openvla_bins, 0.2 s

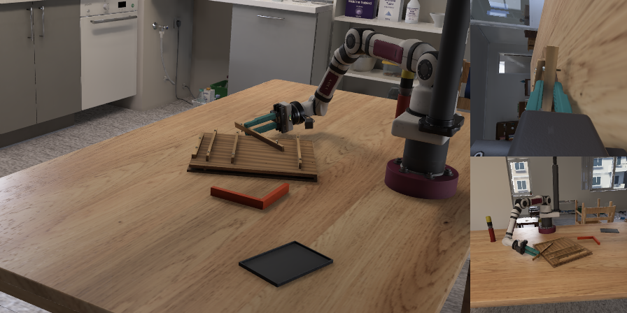R 40 -79 1891, -85 31 -42, 12 90 42, 15. Camera 567, 6 -94 -32

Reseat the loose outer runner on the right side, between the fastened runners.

128 128 128 128 128 128 0
